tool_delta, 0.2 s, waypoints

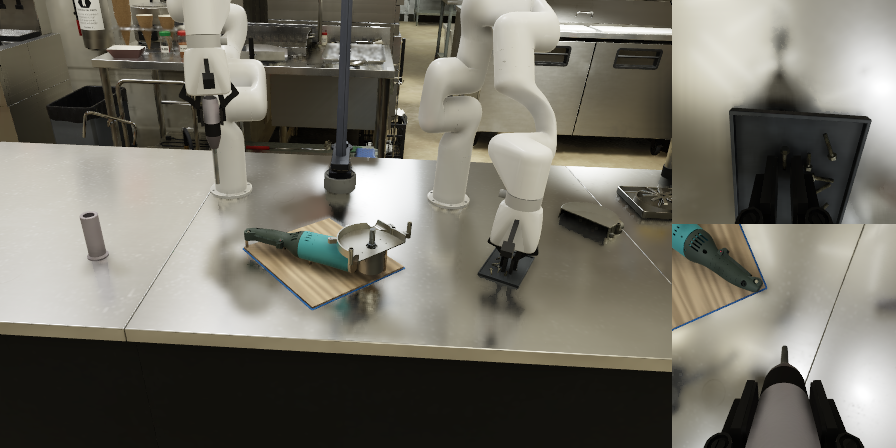R -286 364 1185, 5 98 -18, -97 1 -26, 37. L 420 640 1002, 0 100 0, -88 0 48, 9. Camera 674, 1 48 88, 100 -3 0

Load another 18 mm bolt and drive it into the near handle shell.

R500500499500500500463 L500500504500500500501
